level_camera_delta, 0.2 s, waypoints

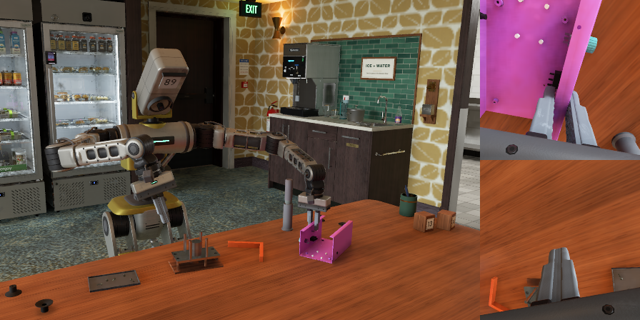R -200 405 1180, 32 94 -8, -87 26 -42, 0. L 285 570 1600, 2 100 4, -85 -1 52, 14. Base. Camera 1411, 0 20 98, 100 -2 0

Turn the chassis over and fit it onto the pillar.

R500501504502500497500 L500478499500500499486
